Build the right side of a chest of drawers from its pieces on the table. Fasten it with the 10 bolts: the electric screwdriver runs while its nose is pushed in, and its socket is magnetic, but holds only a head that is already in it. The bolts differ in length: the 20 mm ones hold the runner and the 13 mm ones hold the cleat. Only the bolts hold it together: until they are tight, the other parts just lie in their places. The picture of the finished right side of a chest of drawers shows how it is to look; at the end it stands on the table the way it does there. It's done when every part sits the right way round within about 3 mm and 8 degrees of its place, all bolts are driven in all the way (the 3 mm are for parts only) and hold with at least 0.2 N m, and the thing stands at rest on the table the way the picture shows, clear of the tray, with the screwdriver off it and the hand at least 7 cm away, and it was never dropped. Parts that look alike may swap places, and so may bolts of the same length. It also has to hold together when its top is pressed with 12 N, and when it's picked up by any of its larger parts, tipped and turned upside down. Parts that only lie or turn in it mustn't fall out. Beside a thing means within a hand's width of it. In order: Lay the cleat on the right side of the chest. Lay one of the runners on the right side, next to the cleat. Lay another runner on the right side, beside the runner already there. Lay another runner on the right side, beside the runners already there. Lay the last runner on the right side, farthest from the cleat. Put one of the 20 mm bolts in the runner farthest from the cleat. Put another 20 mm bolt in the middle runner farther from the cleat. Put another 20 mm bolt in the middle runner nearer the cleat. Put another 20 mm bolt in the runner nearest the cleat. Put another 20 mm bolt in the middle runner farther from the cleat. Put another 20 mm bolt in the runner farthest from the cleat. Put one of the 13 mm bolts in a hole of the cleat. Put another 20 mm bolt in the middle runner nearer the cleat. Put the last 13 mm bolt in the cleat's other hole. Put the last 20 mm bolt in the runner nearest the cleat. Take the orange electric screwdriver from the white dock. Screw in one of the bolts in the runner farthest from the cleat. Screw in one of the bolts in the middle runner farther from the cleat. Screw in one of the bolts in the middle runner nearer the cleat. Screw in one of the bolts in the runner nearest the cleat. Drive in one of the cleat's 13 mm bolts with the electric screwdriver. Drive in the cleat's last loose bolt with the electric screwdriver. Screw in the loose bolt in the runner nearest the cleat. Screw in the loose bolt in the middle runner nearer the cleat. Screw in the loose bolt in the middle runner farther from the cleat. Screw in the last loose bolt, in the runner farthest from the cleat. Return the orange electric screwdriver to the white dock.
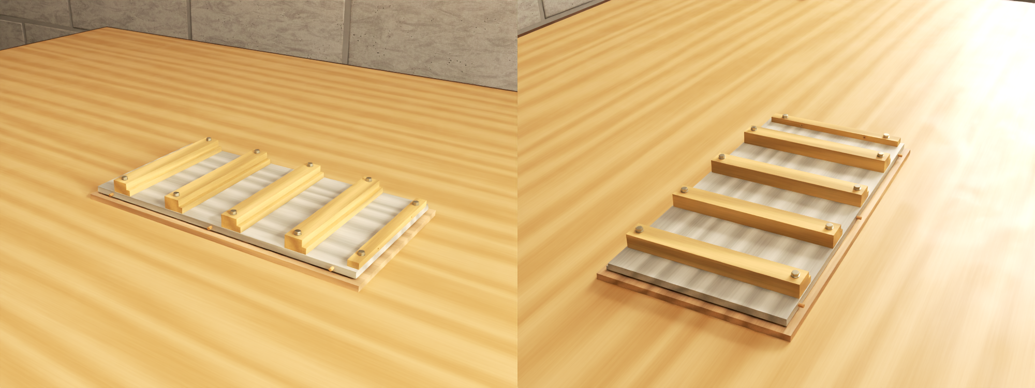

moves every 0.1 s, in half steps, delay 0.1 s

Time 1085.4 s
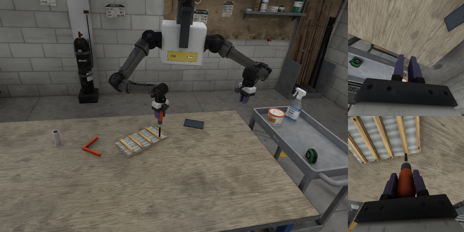C532 R490697550501600498573501568035e419660592 L617663554500600500452500587014e662637619

Re515526515
hold
hold
R499508504
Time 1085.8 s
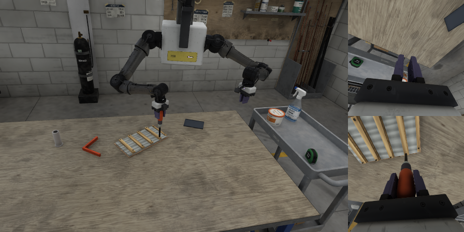C532 R490697550501600497573501568035e421663593 L617663554500600500452500587014e662637619

hold
R499508504
R499508504
hold
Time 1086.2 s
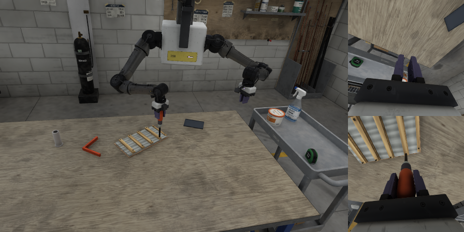C532 R490697550501600498573501568035e421663594 L617663554500600500452500587014e662637619

R499510504
hold
hold
hold
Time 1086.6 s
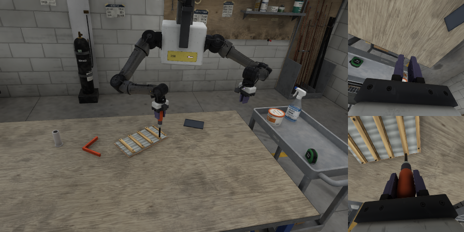C532 R490697550501600498573501568035e421663594 L617663554500600500452500587014e662637619

hold
hold
R499510504
hold
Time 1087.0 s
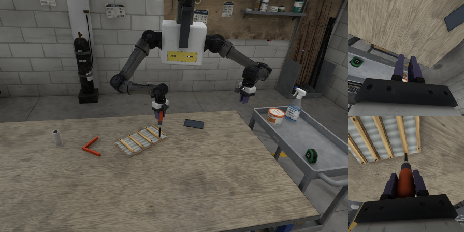C532 R490697550501600498573501568035e421663594 L617663554500600500452500587014e662637619

R499508504
hold
R499508504
hold
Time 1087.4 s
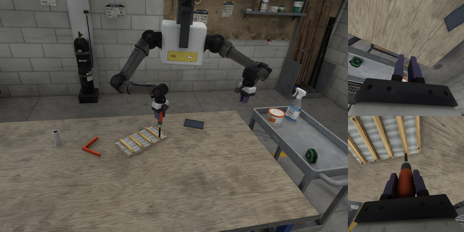C532 R490697550501600498573501568035e421663594 L617663554500600500452500587014e662637619

R499510504
hold
R499508504
hold
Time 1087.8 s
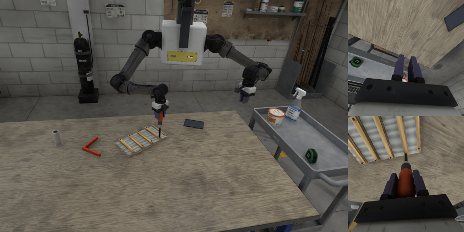C532 R490698550501600498573501568035e421664594 L617663554500600500452500587014e662637619

R499508504
hold
hold
R499510504
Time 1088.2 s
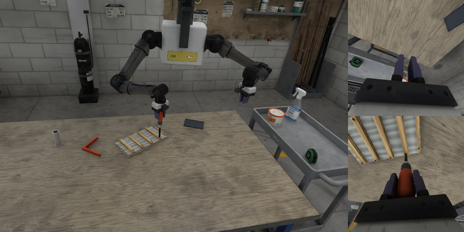C532 R490698550501600498573501568035e421664594 L617663554500600500452500587014e662637619

hold
R499508504
hold
R499508504
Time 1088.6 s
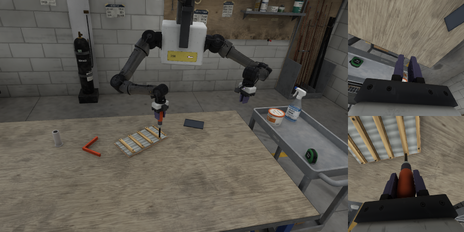C532 R490698550501600498573501568035e421664594 L617663554500600500452500587014e662637619

R499510504
hold
hold
hold
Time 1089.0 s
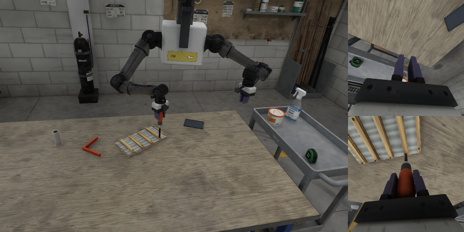C532 R490698550501600498573501568035e421664594 L617663554500600500452500587014e662637619

hold
hold
R499510504
hold
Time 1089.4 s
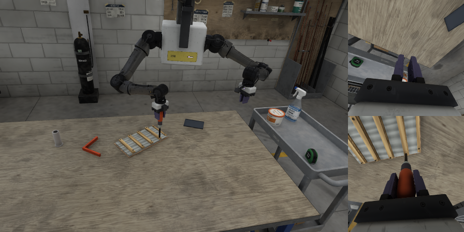C532 R490698550501600498573501568035e421664594 L617663554500600500452500587014e662637619

hold
hold
hold
R499510504
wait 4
Re519532520
hold
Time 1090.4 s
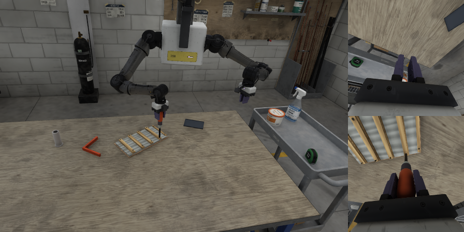C532 R490698550501600498573501568035e422666595 L617663553500600500452500587014e662637619

hold
hold
hold
hold
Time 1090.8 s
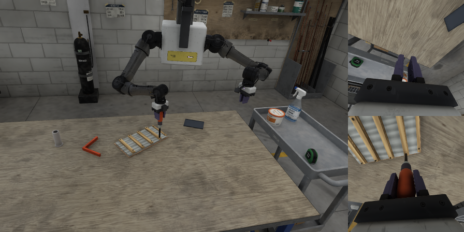C532 R490698550501600498573501568035e423667596 L617663554500600500452500587014e662637619

R499508502504500501500
R496506499507500498500
R490506493510500493500
R483508487513500489500
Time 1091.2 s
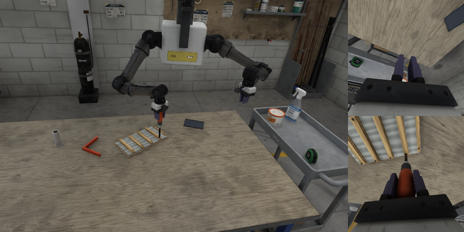C532 R489698549504600501573496568035e423667596 L617663554500600500452500587014e662637619

R480508484515500485500
R476510483517500484500
R476512483517500484500
R476512483517500484500
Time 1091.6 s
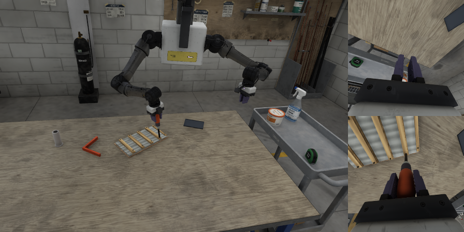C532 R484698544516598513572479567035e421666596 L617663554500600500452500587014e662637619

R478512483517500486500
R480508484514500487500
R484500489511498491500
R490490493
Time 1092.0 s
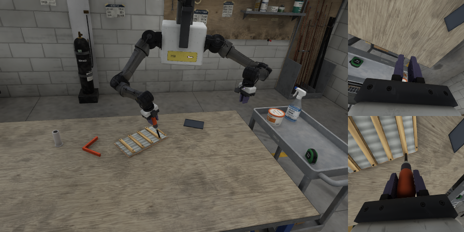C532 R480699540527594522568465564035e420665596 L617663554500600500452500587014e662637619

R495478496501500502500
R497472495496500507500
R499472496488500513500
R501478498485500516500
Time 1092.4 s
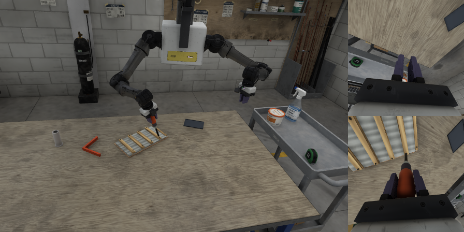C532 R479694540521596519570471565035e419663594 L617663554500600500452500587014e662637619

R501484498482500518500
R499490498482500520500
R499494498482500520500
R501498498485500516500
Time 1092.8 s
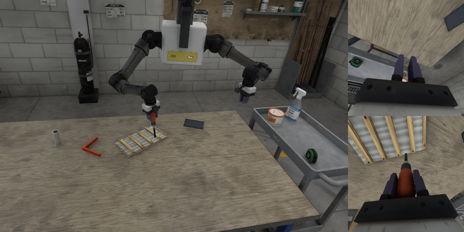C532 R479692539507600506573491568035e419661593 L617663554500600500452500587014e662637619

R502500499488498511500
R501500498491500508500
hold
R500498500
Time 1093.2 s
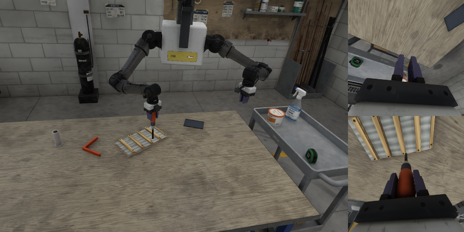C532 R479693539501600499573500568035e419661593 L617663554500600500452500587014e662637619

hold
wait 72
R495498496
R490500491
R489500488
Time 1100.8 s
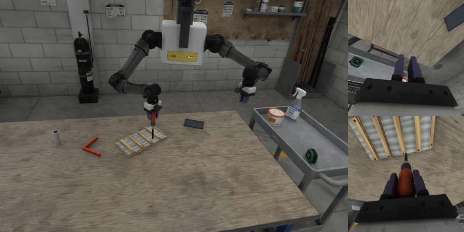C532 R479693539501600500573500568035e419661593 L617663554500600500452500587014e662637619

R492500491
R495504494
R499508498
R500508500
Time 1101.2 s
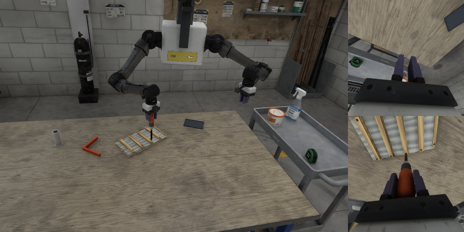C532 R477694537501600500573500568035e418661593 L617663554500600500452500587014e662637619

R500506500
R500506500
R500504500
R500504500
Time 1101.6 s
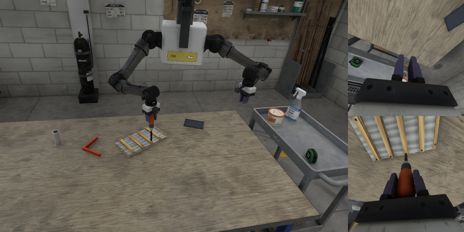C532 R477695537501600500573499568035e418661593 L617663554500600500452500587014e662637619

R500506500
R499506502
hold
R499508504
